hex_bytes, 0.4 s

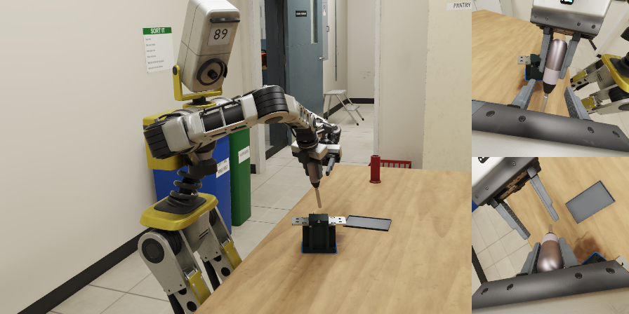R 233 477 1585, 19 90 39, 73 13 -67, 35. L 254 484 1631, -38 42 -82, -91 0 42, 58. Base. Camera 667, -1 25 97, 100 6 0

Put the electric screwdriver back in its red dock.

800800800800800800CD97FB7FD8C7800800800799800800800
